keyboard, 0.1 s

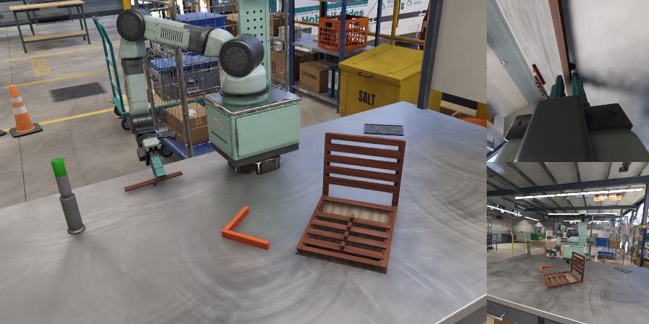R -311 633 1210, 36 57 -74, -25 82 52, 18. Camera 656, -3 44 90, 100 6 0

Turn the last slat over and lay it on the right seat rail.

> x4
